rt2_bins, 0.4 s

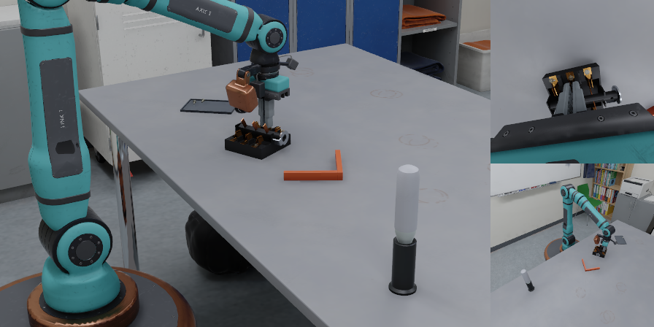R 504 -264 55, 0 1 -100, -16 -99 -1, 4. Base. Camera -1161 -1178 764, 79 47 -40, 49 -87 -3

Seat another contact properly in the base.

0 126 128 131 128 128 128 242 128 128 128
